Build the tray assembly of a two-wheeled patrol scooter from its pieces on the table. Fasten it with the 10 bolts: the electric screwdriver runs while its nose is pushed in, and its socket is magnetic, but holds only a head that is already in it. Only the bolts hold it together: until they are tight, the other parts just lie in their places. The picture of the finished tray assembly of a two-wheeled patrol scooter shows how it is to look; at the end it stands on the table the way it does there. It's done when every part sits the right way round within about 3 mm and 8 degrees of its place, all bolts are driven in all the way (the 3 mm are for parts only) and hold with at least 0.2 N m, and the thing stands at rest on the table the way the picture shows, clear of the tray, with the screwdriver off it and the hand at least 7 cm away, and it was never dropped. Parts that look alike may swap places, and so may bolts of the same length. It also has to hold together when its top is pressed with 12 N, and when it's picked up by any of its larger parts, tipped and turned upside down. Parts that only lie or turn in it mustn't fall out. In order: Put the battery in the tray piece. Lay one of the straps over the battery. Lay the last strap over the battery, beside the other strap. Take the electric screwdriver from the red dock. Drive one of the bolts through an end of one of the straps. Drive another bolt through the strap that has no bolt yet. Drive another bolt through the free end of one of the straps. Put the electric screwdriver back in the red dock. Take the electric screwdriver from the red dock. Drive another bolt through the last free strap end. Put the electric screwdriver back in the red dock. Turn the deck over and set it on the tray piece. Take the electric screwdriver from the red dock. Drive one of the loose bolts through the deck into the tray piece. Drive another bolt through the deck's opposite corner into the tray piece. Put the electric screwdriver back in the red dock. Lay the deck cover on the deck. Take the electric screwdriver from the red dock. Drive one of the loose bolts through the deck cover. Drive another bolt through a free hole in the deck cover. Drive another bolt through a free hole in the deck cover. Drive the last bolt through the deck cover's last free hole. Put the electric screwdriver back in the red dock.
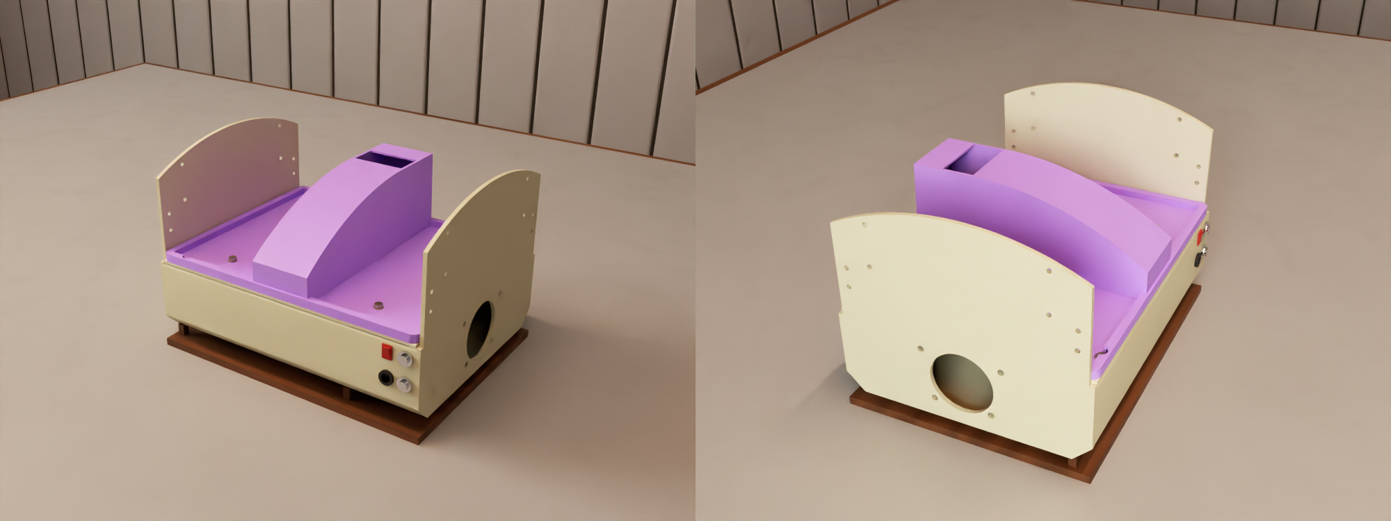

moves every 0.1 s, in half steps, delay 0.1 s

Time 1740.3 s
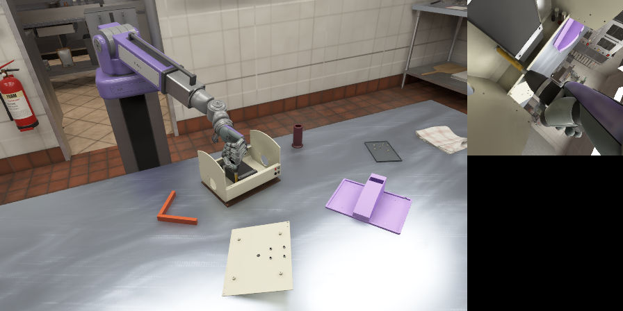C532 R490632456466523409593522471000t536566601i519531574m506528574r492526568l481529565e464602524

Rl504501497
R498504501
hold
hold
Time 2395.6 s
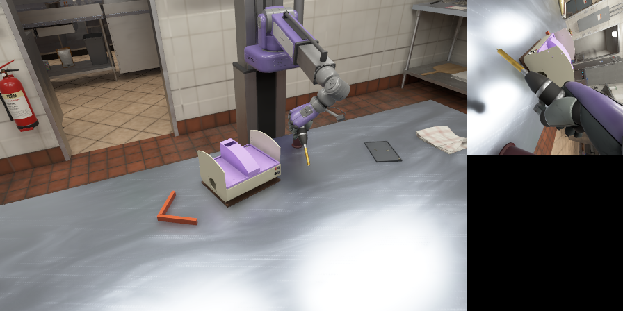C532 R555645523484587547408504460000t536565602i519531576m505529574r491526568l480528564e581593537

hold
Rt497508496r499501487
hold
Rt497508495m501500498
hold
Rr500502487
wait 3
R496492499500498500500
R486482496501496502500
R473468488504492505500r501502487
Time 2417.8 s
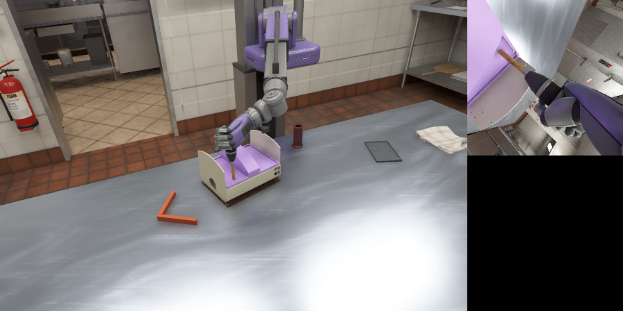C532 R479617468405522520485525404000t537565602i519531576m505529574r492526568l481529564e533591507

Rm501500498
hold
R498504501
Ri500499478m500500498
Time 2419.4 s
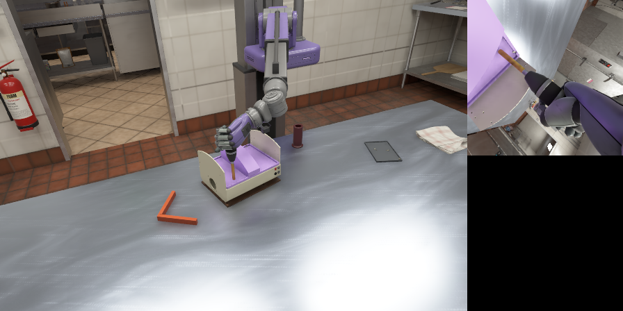C532 R479618468405522520485525404000t537565601i519531576m505529574r492526568l481529564e533592508

Rl504501498
R500500500
R500496500r500502486
R498490501m501500498
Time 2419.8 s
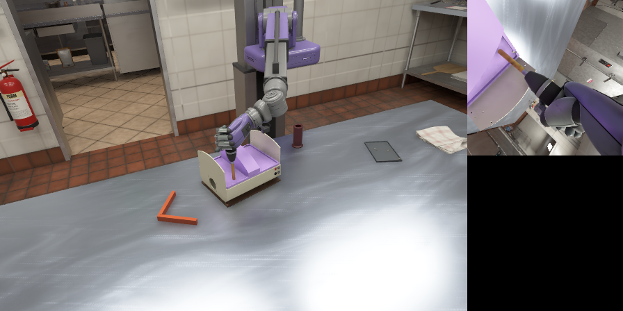C532 R479617468405522520485525404000t536565601i519531576m505529574r492526568l481529564e533591507

R498482501
R501472502
R501464502
R501468504
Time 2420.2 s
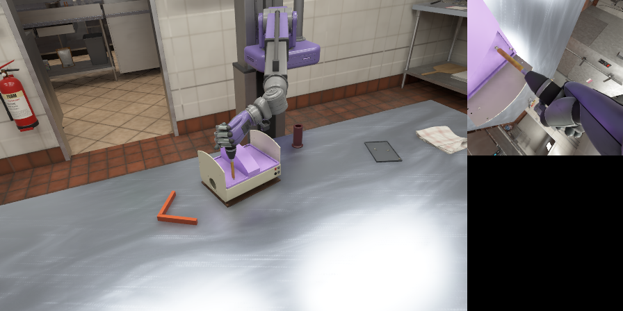C532 R479613468404521520485525404000t536566601i519531576m506529574r492526568l481529565e533588508

R499478503m500500497
Ri501499478
R499494503r499502486
hold
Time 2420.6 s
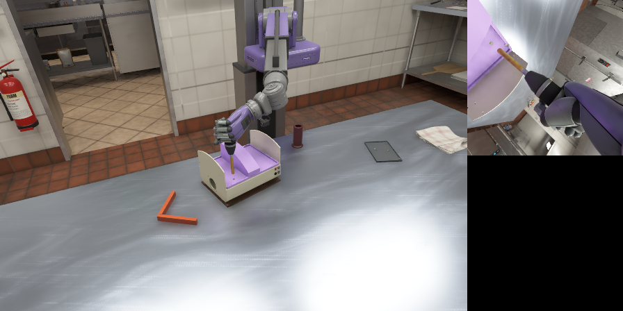C532 R479611468404521521485525404000t536566602i519531576m506529574r491526568l481529564e533586508

hold
hold
Rl503501498
Rl504501498
Rt497509495l503501498
Ri500499478l504501498
Rl503501498
Rl504501498
hold
hold
Rl503501498
Rt498508495
Rl504501498
hold
hold
hold
hold
Rr500502485l503500498
Rl504501498
Rl503501498
Rl504501498
Rl503501498
Rl504501498
Rm499499498l503501498
hold
Rl504501498
hold
hold
Rm501500497
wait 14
Rm500501498
hold
hold
hold
Rr499502485
Rt497507496
hold
Rm500500498
hold
hold
Rl504502498
Rm500499497
hold
hold
Rl504501498
hold
hold
hold
Rm500500498
hold
hold
hold
hold
hold
hold
hold
R501484502t498507495
R501468502
R501458504
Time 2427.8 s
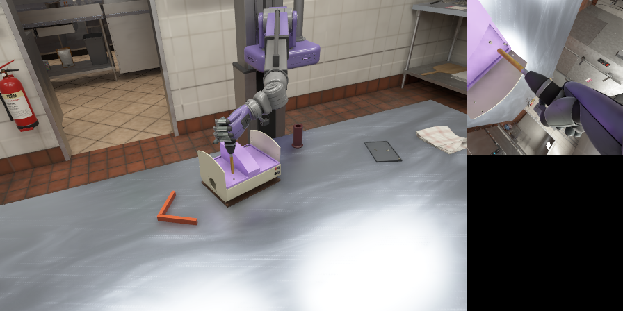C532 R479608468404521521485525404000t536565602i519531576m505529574r492526568l481529565e533584508

R501458504
R499470503
hold
hold
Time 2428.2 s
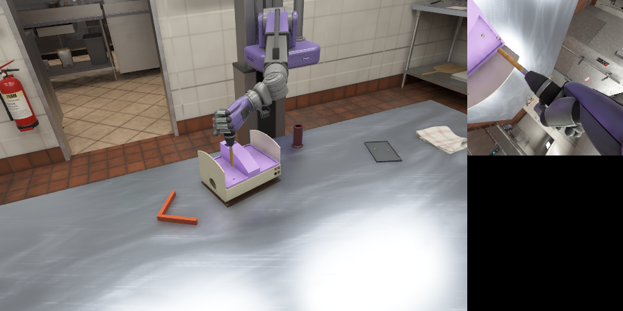C532 R479603468404521521485525404000t537566601i519531576m505529574r492526568l481529565e533579508

Rl504500498
Rl504501498
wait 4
B506500500
B518500500
Rr500502485 B529499500
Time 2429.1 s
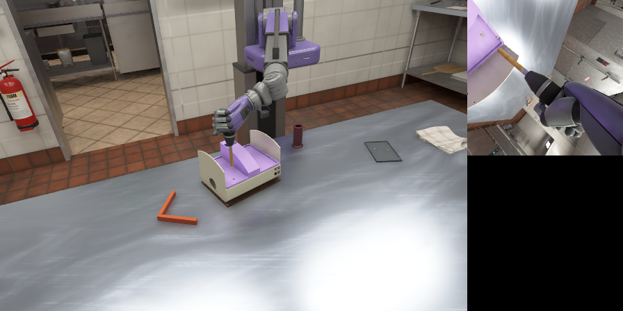C532 R479602467404521520485525404000t537566601i519531576m505529574r492526568l481529565e534579504

B533499500
Rt497507496 B528499500
B516500500
hold
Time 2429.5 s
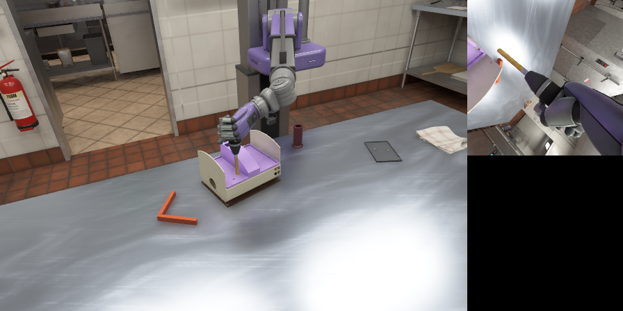C532 R484603453404521521485525404000t536566601i519531576m505529574r492526568l481529565e538579494

hold
hold
hold
hold
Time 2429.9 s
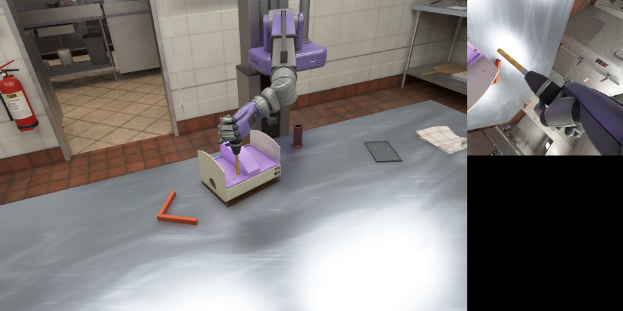C532 R484603454404521521485525404000t536566601i519531576m505529574r492526568l481529565e538579494

hold
R501496504
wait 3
Rl504501497
hold
hold
Rt498507496
Rr499502485
Rl503501498
Rl504502498
R510500503501498497500
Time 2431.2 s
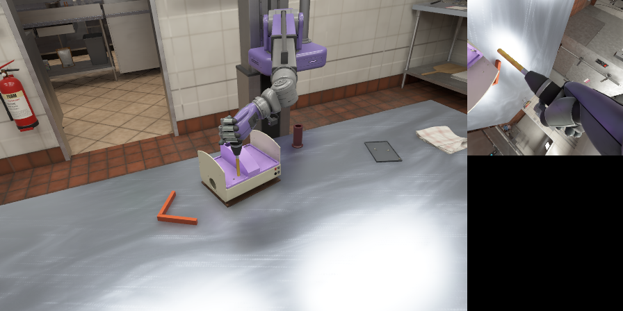C532 R484603454404521521485525404000t537565602i519531576m505529574r492526568l481529564e538579494

R523504505504494494500
R545510508507490489500
R566516509511486483500l503501498
R587526508514480480500l504501497
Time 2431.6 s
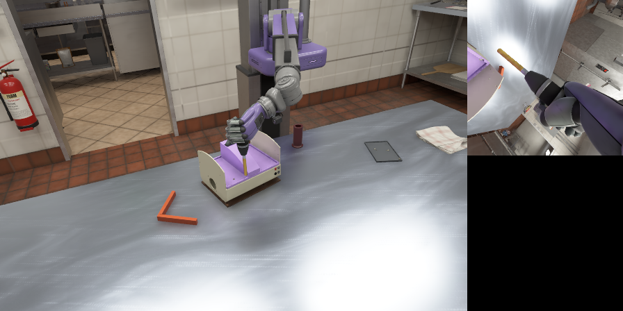C532 R492606454405525516492530405000t537565602i519531576m505529574r492526568l481529565e543578496

R601532510518478477500
R607536510519476476500l504501498
R604536509519476476500
R604538509517478475500
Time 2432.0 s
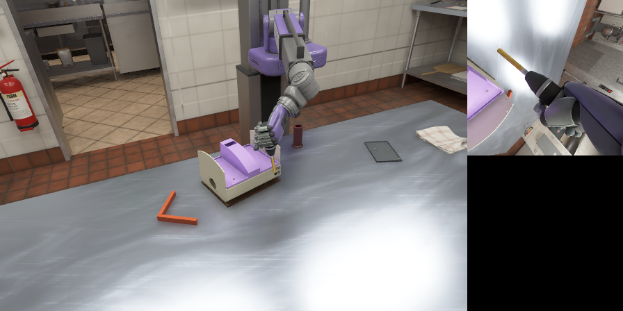C532 R512613455407537505512542410000t537565602i519531576m505529574r492526568l481529564e554578501

R604538509517478475500
R604538509518478477500
R604538509518478477500
R604540509518480477500
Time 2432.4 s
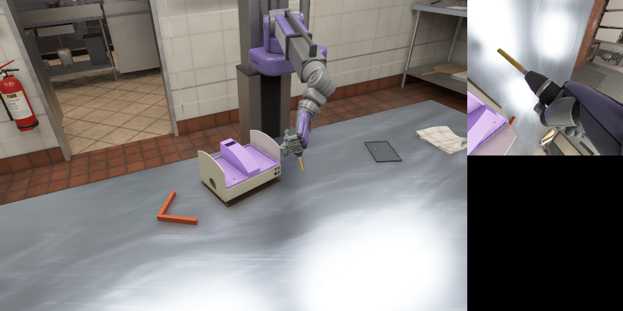C532 R534622456413550496532549419000t537565602i519531576m505529574r492526568l481529564e565578503

R603540510518480477500
R603540510516480478500
R603538511516480478500
R603540511516480480500
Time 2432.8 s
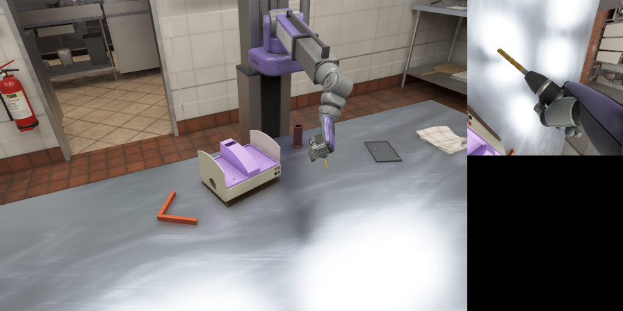C532 R555631458421561491549552430000t537565602i519531576m505529574r492526568l481529564e576581503

R603542511516480480500
R603542511516482480500
R602542514516482480500t497508496
R604540513516482480500
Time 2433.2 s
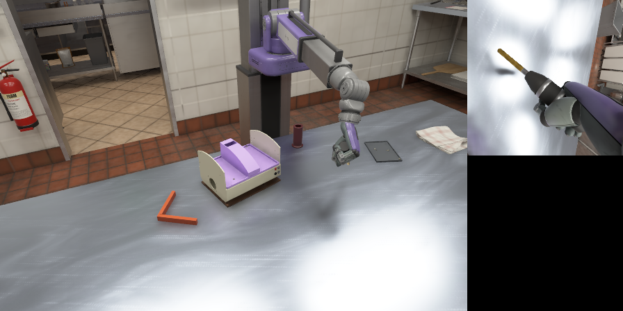C532 R576640460431571488563552443000t537565602i519531576m505529574r492526568l481529564e587585502

R606540513514482480500
R606540513514482480500r500503486
R607540516514482480500
R605538517514484480500
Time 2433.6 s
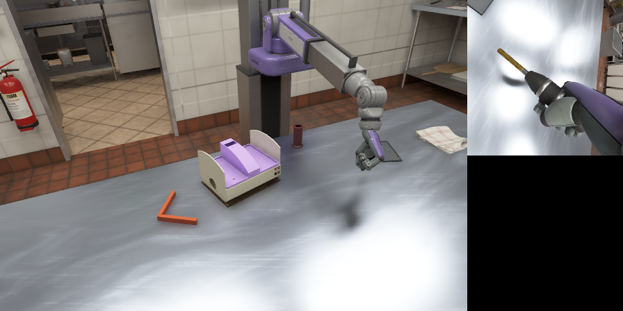C532 R597649462441580487575549457000t536565603i519531576m505529574r492526568l481529564e598590500

R603538518514484480500
R601538516515484482500m501501497
R601538518515484482500t497508494
R592534517513484483500
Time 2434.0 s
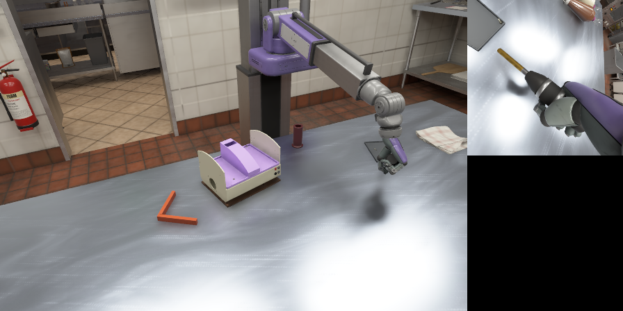C532 R619657465451587489585544470000t536565602i519531576m506529574r492526568l481529564e610596498

R579532513512486485500
R554526509509492489500m500500498
R534518507506494492500
R515508506
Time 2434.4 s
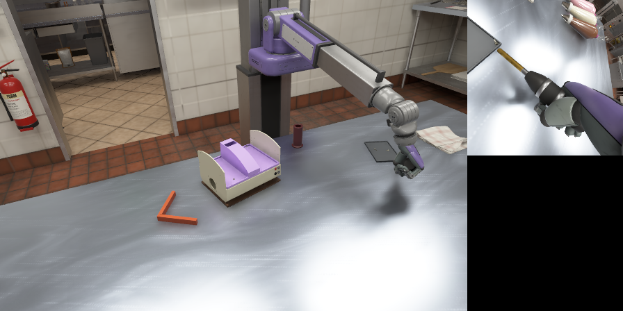C532 R631663467457590491589540478000t536566601i519531576m506529574r492526568l481529564e617600497

Rt498507496l504500498
Rr499502485
Rm499499497
hold
Rl504501498
hold
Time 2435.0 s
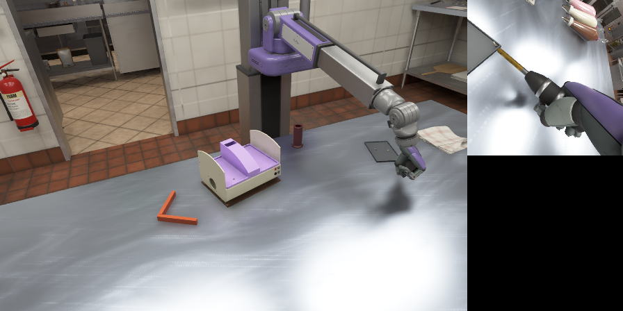C532 R632664468459591491590539479000t536566601i519531576m505529574r492526568l481528564e618602496

R500496500502500499500m500500498l503501498
Rl504502498
hold
hold
Ri501499478m501500498
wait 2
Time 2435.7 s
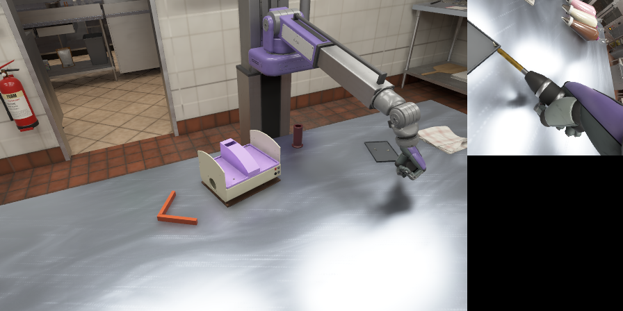C532 R632664467459591491590539479000t537565601i519531576m505529574r492526568l481529564e618602496

Rr500502485
hold
Rt497507496
hold
hold
hold
hold
Ri500500478
Rm499500498
hold
hold
hold
hold
hold
hold
Rm501500497
hold
hold
hold
Rr499502485
hold
Rm500500498
hold
hold
hold
hold
hold
Rt498506496l504501497
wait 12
Rl504501498
hold
Rt498507496
hold
Rm499500498
Ri501499478
hold
hold
R497496503
R495496510500506500500m501499498
R491496516500512500500
R491500518499512498500r500502485
R492502515499508498500t497507496
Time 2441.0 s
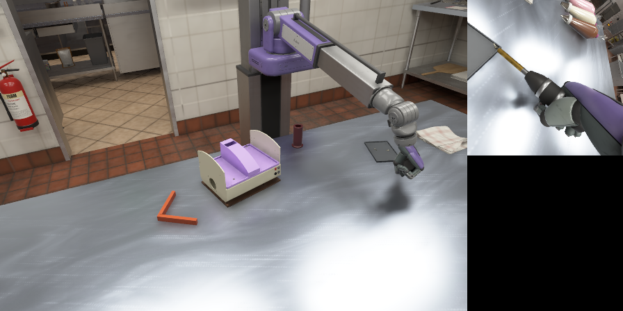C532 R631664469458590493588539475000t537565601i519531576m506528574r492526568l481529564e618602498

R496504512500504500500
R499502511
R503500509m500500498
R506498506
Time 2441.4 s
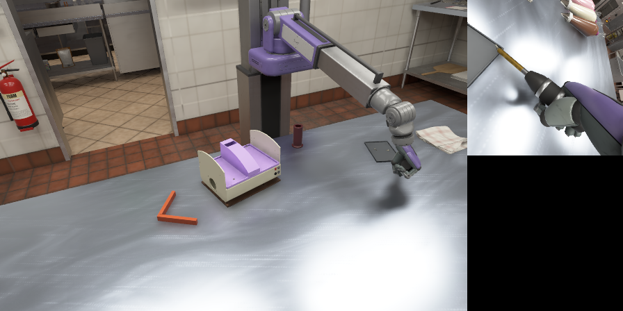C532 R631665472458590494588539472000t536565602i519531576m506528574r492526568l481529564e617603501

R508498504501496497500i500500478
R509496501501492497500
R510496499500490500500
R511496496500490500500
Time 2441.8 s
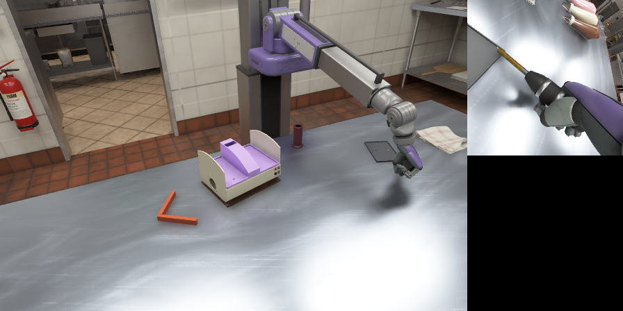C532 R633666472458590492589539476000t536565602i519531576m506529574r492526568l481529564e619603501

R509496497500492500500
R509496497501492497500m500501497
R509498501501492497500
R508500504501494497500
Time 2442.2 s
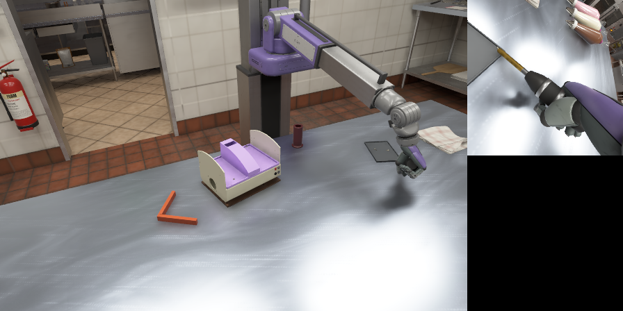C532 R635666471459591490590539481000t536565602i519531576m506529574r492526568l481529564e621603500

R505502513500496500500
R501502523
R500500530r499502485
R498496532m500500498
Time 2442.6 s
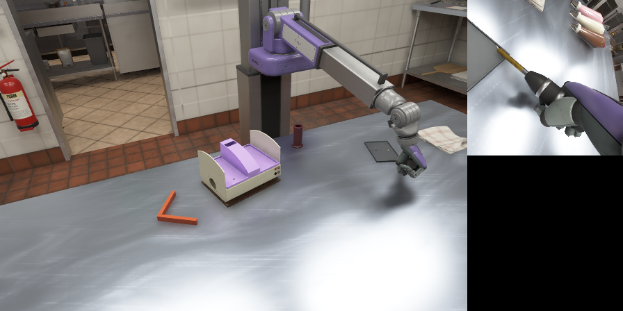C532 R636667475459590489590539483000t536565602i519531576m506529574r492526568l481529564e621604503

R499496534
R501496534
R501496535
R501496534
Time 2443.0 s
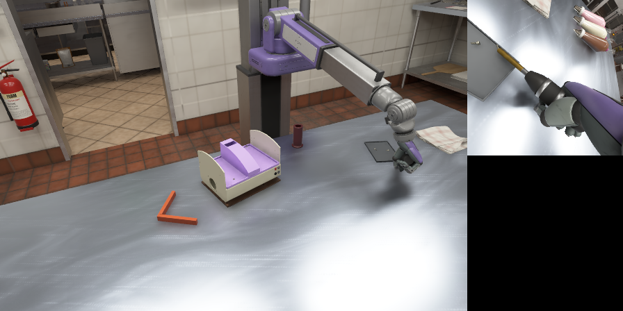C532 R636667481459590489590539483000t536565602i519531576m505529574r492526568l481529564e621604509

R499496534l504502498
R499496534m500499498
R499496534
R500498532
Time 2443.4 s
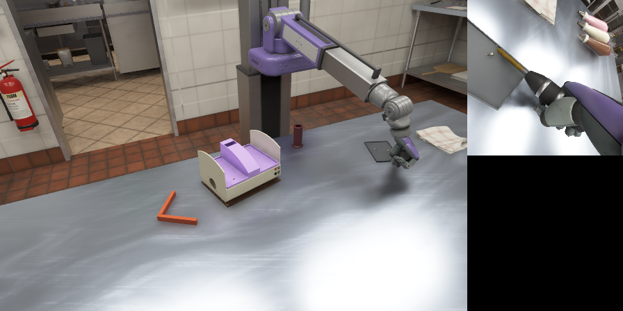C532 R636667488459590489590539483000t536565602i519531576m505529574r492526568l481529565e621604516

R500498532
R499496534
R500496536l504501497
R501496534
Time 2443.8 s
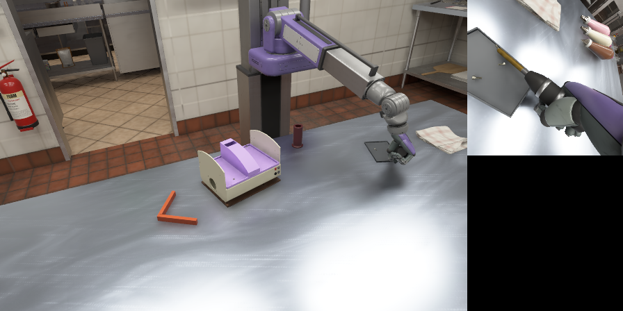C532 R637667494459590489590539483000t536565602i519531576m505529574r492526568l481529565e621603522

R501496534t498507496m500500497
R498496532
R498498526
R500496519
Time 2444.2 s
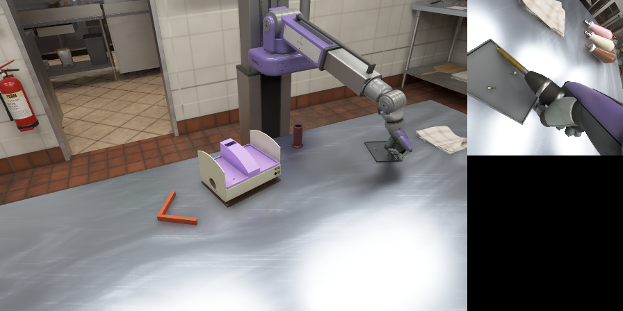C532 R637667501459590489590539483000t537565602i519531576m505529574r492526568l481529564e621603528

R501496510
hold
hold
hold
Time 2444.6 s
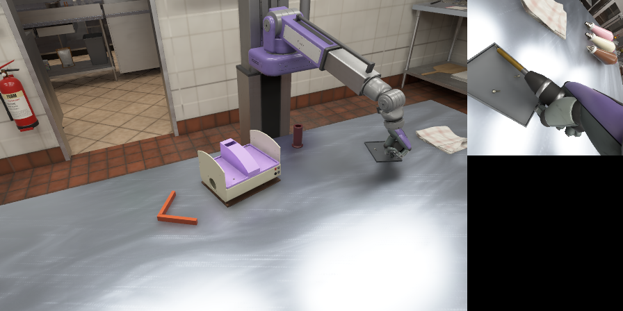C532 R637667502459590489590539483000t537565602i519531576m505529574r492526568l481529564e621603529

hold
hold
Rm500500498
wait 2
R499496503
R499496504
hold
R501496504r500502485
